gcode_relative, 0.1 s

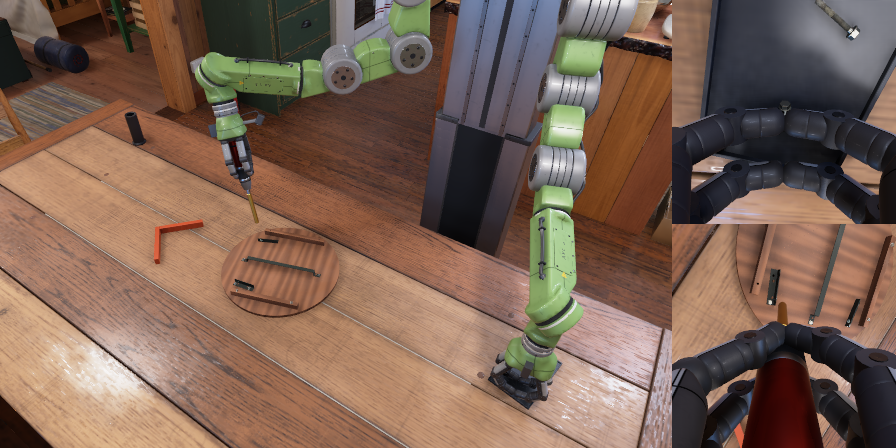R 426 -451 964, 19 37 -91, 75 55 38, 0, tips 20 -5 145, 18 6 145, -18 8 145, -18 -11 146. L 491 344 765, 6 0 -100, -6 100 0, 0, tips 18 6 131, 18 -7 131, -18 -7 130, -18 6 130. Base. Camera 1129 320 1710, -61 -41 -68, -56 83 0

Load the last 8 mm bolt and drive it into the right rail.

T2 G91 G1 X-1.8 Y0.3 Z0.1 A-0.4 B0.7 C0.0 S0.0
